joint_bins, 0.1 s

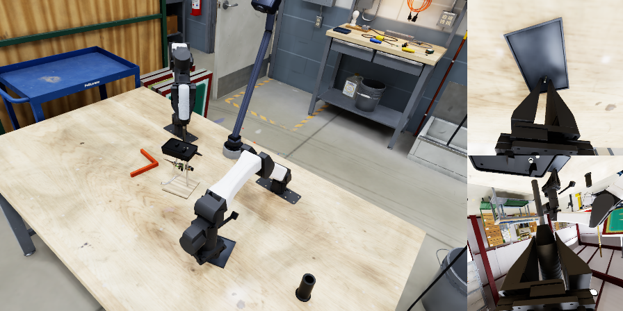R joints 49 -10 88 37 90 0, 328 5 331, 59 68 -42, -75 66 0, 36. L joints -3 52 53 75 89 -11, 497 330 19, 1 -1 -100, 14 99 -1, 14. Camera 1019 725 921, -65 -46 -60, -63 77 9

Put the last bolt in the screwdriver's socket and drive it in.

128 128 128 128 128 128 87 128 128 128 128 128 128 33
